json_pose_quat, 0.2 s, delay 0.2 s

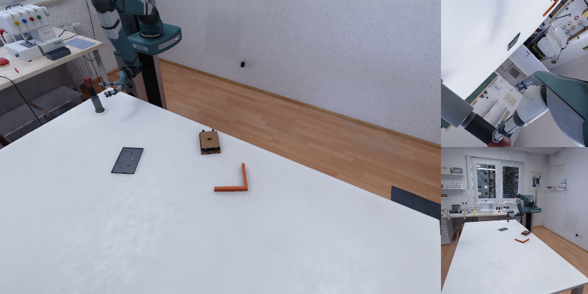R 109 -449 141, -45 -89 0, 89 -45 0, 96, tips 15 -12 123, 21 104 125, 4 106 126. Base. Camera 1097 -1077 780, -32 62 -71, 88 48 2
{"arm": {"position": [0.109, -0.449, 0.141], "rotation": [0.372, 0.601, 0.371, -0.602], "gripper": 0.096, "thumb": [0.015, -0.012, 0.123], "index": [0.021, 0.104, 0.125], "middle": [0.004, 0.106, 0.126]}, "base": [0.000, 0.000, 0.000]}

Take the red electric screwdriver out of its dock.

{"arm": {"position": [0.092, -0.448, 0.139], "rotation": [0.362, 0.607, 0.361, -0.608], "index": [0.021, 0.106, 0.124]}}
